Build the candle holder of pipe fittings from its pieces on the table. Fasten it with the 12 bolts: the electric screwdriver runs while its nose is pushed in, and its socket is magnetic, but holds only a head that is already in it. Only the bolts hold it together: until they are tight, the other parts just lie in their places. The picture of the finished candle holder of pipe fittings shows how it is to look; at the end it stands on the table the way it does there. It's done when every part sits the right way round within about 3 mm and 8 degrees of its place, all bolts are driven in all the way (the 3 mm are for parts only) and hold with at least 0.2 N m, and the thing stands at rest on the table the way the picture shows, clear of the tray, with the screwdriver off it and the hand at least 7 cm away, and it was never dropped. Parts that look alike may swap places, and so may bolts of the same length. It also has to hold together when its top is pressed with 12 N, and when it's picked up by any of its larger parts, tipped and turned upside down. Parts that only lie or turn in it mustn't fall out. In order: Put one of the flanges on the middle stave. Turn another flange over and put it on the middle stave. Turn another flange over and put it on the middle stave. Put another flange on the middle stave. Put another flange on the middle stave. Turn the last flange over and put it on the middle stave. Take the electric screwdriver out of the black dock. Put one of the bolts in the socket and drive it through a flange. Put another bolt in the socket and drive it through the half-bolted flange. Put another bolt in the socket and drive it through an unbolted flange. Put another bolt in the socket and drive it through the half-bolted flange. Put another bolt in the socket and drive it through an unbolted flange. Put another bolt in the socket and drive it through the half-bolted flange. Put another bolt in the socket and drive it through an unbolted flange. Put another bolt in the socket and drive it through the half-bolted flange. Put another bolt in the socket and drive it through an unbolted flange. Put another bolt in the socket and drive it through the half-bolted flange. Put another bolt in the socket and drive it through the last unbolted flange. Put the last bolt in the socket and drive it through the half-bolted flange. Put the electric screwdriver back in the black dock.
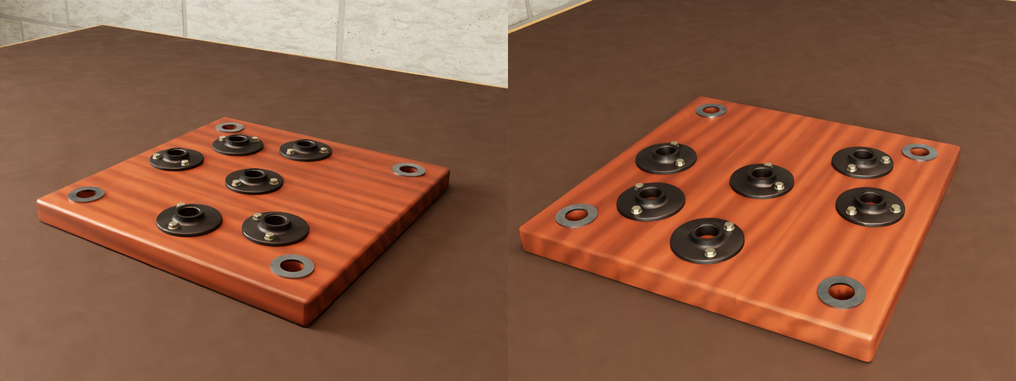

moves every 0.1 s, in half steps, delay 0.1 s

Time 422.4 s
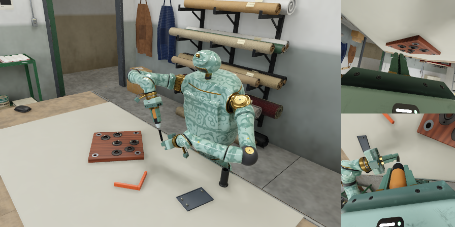C525 R487660568525592469441540570031e446619650 L495688557445555563423496436002e594664498

R503504498
R503504498
R504504500 L501496502
R506506499
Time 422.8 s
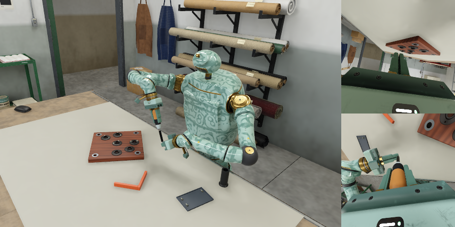C525 R488661568525592469441540570031e446619649 L495688557445555563423496436002e594664498

R505508497
R505508497
R505508497
hold
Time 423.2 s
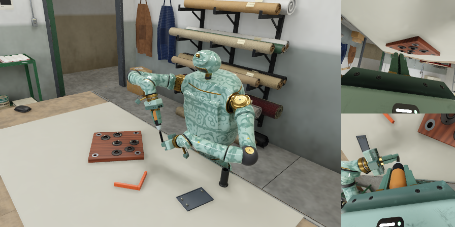C525 R488662567525592469441539570031e446620648 L496688557445555563423496436002e594664498

R504506500
hold
hold
R501496502
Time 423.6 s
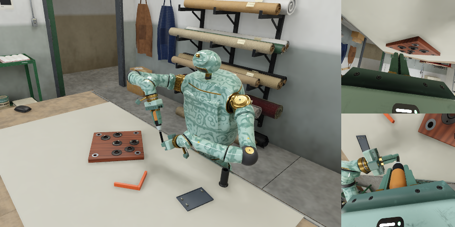C525 R488663567525592469441540570031e446620648 L496688557445555563423496436002e594664498

R500492504
hold
hold
hold
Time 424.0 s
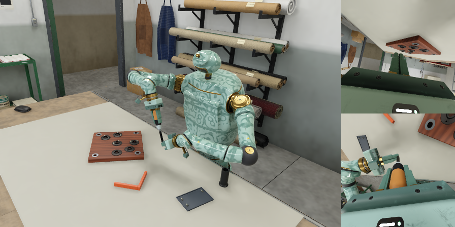C525 R488662567525592469441540570031e446620649 L495688557445555563423496436001e594664498

hold
R501498502
hold
hold
hold
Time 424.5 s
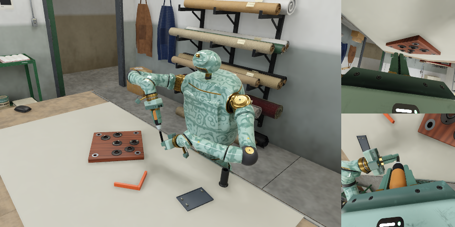C525 R488662567525592469441540570031e446620649 L495688557445555563423496436002e594664498

L501498502500500500515
R501498502 L501498502500500500512
hold
R500496500
hold
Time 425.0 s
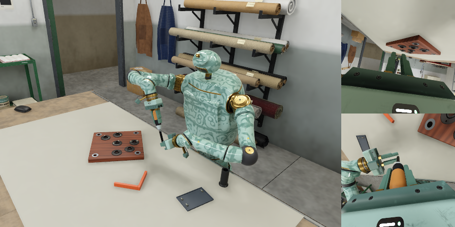C525 R488662567525592469441540570031e446620649 L495687557445555563423496436014e594664498

hold
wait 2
R499492503
R494478510
R483468515501500502500 L503500498495502503500
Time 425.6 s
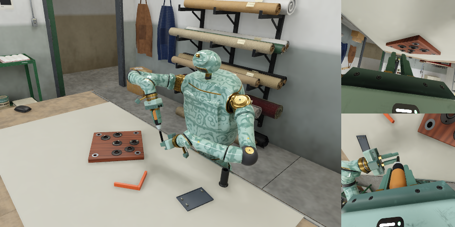C525 R488661568525592469441540570031e446619649 L495688557445555563423496436014e594664498

R458476515505500504500 L512502489483512510500
R434492510509500508500 L521506476469524518500
R418510506513500511500 L533510462451538526500
R411522503514500513500 L543514450438552533500
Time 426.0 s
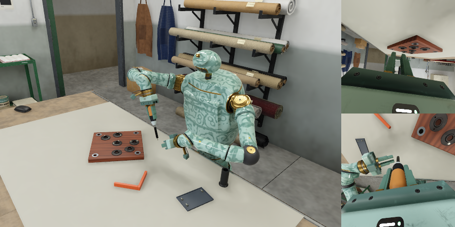C525 R479657570522594473440535572031e446617652 L498688555446558561418482445014e596663497

R409526502515500514500 L547514442433562536500
R406528501515500514500 L549514437432568535500
R405528504515500514500 L552518435435572531500
R406526506514500515500 L554518434435578528500
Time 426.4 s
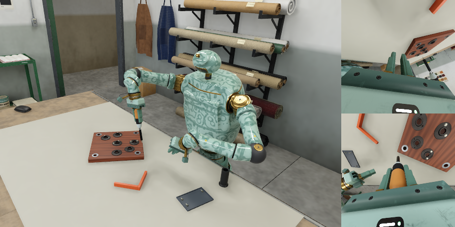C525 R455663571512598485437519575031e446618649 L510692541455575549419443512014e605657495

R410528504514502515500 L554518434438582525500
R416530503515502514500 L552516435442584520500
R428528503513500514500 L551516433446586518500
R446522503508498509500 L551516436448588514500
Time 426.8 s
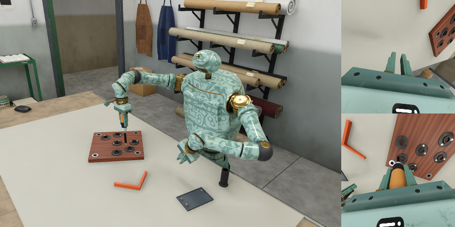C525 R436670572502600496436504577031e447620643 L522697526467587537460452578014e610654494

R472520504506500506500 L550514439452592509500
R491520501 L550512439455594506500
R500514500 L550512439458596504500
R501508502 L553510439462596499500
